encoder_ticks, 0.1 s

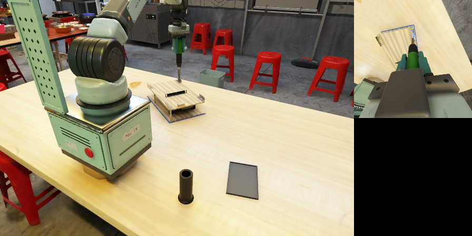R joints -13 53 -4 62 3 66 -49, 612 88 249, 0 0 -100, 85 -53 0, 30. Camera -430 -567 579, 72 46 -51, 54 -84 -1
1898,2648,1998,2751,2087,2795,1493,30

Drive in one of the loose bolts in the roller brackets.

1900,2649,1998,2743,2087,2801,1492,20
